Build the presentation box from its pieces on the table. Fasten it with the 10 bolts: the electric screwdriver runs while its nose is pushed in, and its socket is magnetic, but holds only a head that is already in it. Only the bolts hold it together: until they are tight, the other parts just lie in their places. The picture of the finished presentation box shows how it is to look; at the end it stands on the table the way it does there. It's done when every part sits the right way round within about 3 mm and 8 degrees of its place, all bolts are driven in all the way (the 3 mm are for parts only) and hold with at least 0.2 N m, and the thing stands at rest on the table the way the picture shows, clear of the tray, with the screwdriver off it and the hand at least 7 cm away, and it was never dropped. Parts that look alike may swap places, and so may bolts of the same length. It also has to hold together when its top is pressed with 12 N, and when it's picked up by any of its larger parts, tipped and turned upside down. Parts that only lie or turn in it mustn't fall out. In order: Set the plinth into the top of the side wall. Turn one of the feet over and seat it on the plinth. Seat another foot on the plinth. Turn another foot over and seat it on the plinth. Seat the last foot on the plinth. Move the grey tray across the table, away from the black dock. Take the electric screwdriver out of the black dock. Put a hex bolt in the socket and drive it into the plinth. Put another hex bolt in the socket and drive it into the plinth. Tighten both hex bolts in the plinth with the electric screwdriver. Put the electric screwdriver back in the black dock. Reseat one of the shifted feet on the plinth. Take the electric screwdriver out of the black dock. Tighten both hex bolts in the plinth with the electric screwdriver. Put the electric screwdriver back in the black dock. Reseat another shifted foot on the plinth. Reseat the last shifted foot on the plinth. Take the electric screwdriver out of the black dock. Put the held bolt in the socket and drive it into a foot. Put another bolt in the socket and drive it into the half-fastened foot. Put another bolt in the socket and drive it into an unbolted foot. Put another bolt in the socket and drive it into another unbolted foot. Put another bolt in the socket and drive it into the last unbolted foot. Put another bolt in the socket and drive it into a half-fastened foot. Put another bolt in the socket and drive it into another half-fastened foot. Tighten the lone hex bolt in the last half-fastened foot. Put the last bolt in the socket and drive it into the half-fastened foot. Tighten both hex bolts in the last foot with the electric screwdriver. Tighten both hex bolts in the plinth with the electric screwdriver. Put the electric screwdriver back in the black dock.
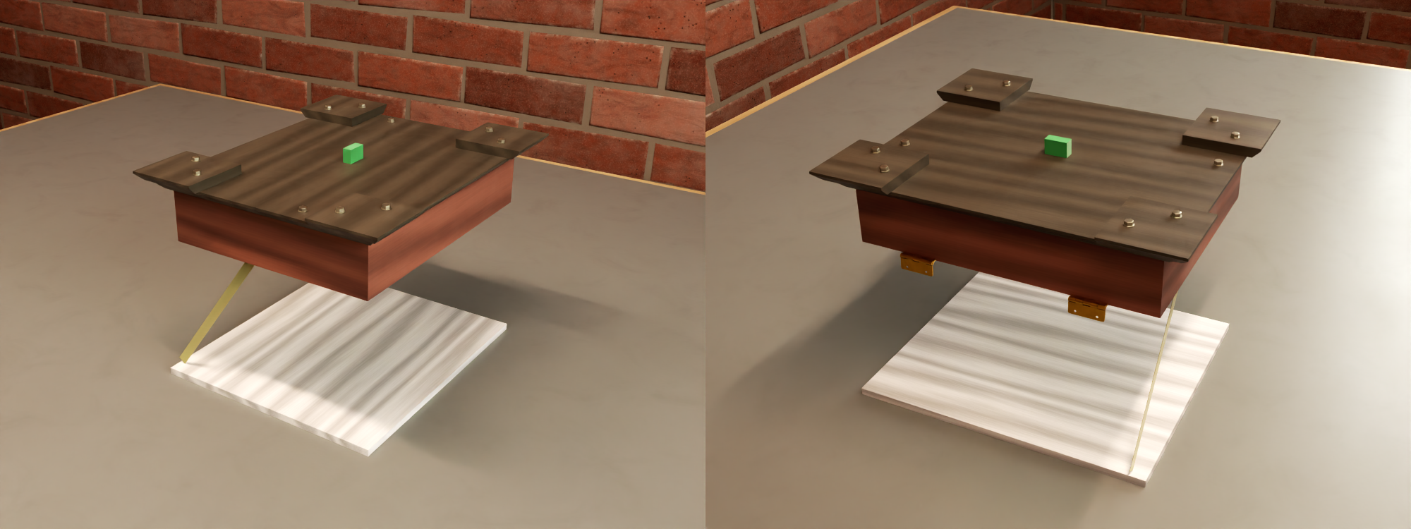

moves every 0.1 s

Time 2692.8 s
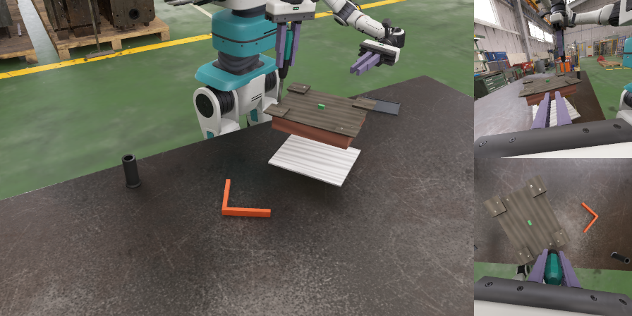C537 R534625525496600494415493448027e466565504 L596648565431514429428500569013e611637681

R499499500503453503500e500503499
R499499500503453503500
R499500500503453503500
R500500500503452503500
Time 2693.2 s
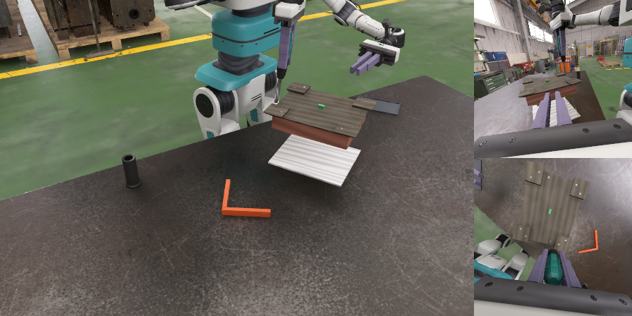C537 R533625525495600495471494404027e467567503 L596648565431514429428500569013e611637681

R500499500503452502500e501502499
R500499501503453502500
R500499501503453502500
R500499500503453503500
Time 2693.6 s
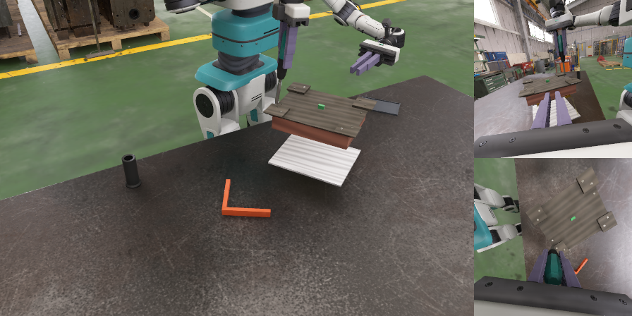C537 R534625525495600496542499409027e467569503 L596648565431514429428500569013e611637681

R500499500503453503500e503502499
R501499500503452502500
R500500500503452502500
R500501500504453502500
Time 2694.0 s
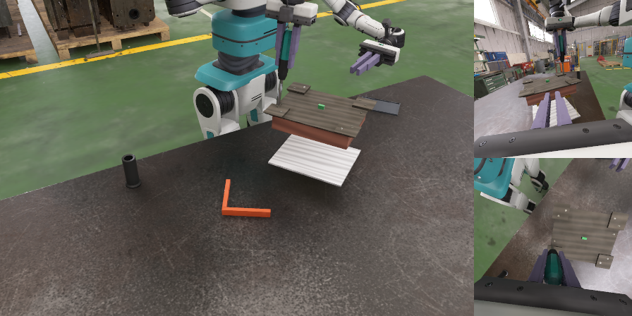C537 R534625525494600497592504461027e468571503 L596648565431514429428500569013e611637681

R500500500504453502500e501502500
R500499501503453502500
R500499501503452502500
R500499500504452502500
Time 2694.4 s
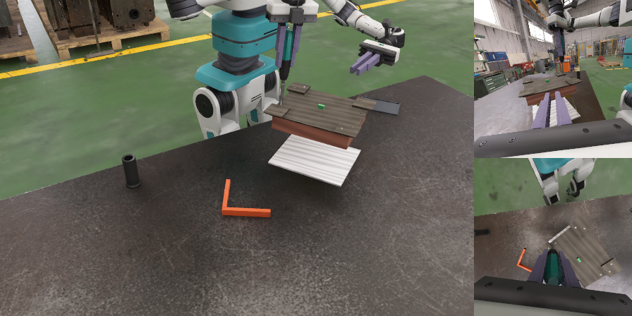C537 R534625526493600498594507532027e469573502 L596648565431514429428500569013e611637682

R500499500504453501500e500503499
R500499500504453501500
R500499500504452501500e501500500
R500500500504453501500e499494501
